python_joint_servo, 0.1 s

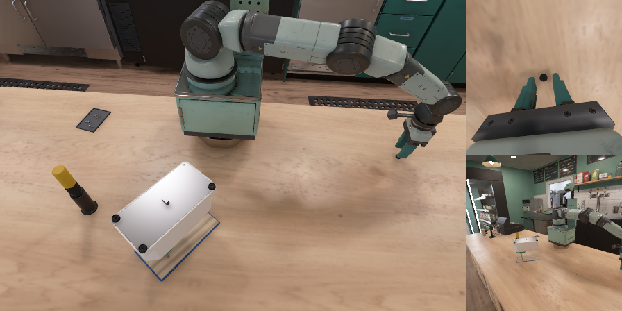R joints -73 82 29 45 -33 59 13, 76 621 37, 0 0 -100, -99 11 0, 34. Camera 726 97 756, -62 -5 -78, -8 100 1
arm.servo_j([-1.276, 1.424, 0.500, 0.792, -0.582, 1.024, 0.223])
arm.gripper.move(0.034)

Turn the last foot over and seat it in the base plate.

arm.servo_j([-1.271, 1.421, 0.496, 0.813, -0.584, 1.009, 0.228])
arm.gripper.move(0.032)
